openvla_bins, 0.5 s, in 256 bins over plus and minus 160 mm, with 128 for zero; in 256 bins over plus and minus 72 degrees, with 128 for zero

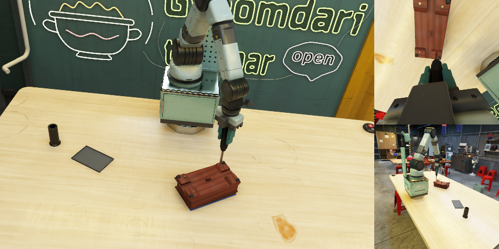R 144 51 1478, -9 79 61, -71 -48 51, 30. Camera 1917, 9 -79 -61

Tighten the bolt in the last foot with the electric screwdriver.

60 128 83 128 128 128 0
